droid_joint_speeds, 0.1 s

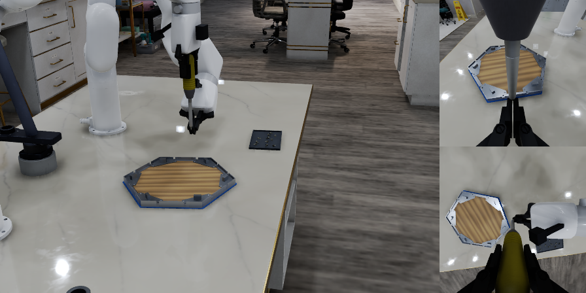R joints 75 28 -29 76 13 79 -124, 410 159 272, 0 1 -100, 16 99 1, 34. L joints -30 9 24 146 68 62 -150, 409 188 92, 0 -85 -52, -100 0 0, 2. Camera 814 -1153 620, -22 89 -39, 97 23 -2

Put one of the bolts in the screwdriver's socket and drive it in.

[0.26, 0.05, -0.35, 0.04, 0.18, 0.00, 1.78, 1.00, 0.00, 0.00, 0.00, 0.00, 0.00, 0.00, 0.00, 1.00]
